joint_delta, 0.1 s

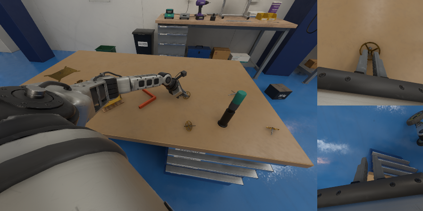R joints 90 59 -88 66 90 -92 124, 507 -452 191, 0 0 -100, -89 45 0, 14. L joints 50 46 -61 63 83 -33 -37, 635 324 38, 65 -29 -70, -56 -80 -19, 13. Torso joints 397. Base. Head 42 45. Camera 100 55 513, 52 48 -71, 68 -74 0

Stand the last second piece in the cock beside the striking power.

L501473507459517505466500 B500500500 E500500
